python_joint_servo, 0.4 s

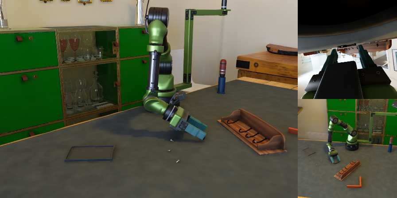R joints 49 42 -5 131 68 77 -13, 335 -128 24, 73 50 -47, -56 83 0, 62. Camera 920 -933 443, -71 65 -29, 68 74 0
arm.servo_j([0.856, 0.727, -0.079, 2.285, 1.188, 1.337, -0.229])
arm.gripper.move(0.062)

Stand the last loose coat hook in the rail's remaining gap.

arm.servo_j([0.858, 0.746, -0.076, 2.280, 1.196, 1.337, -0.245])
arm.gripper.move(0.049)
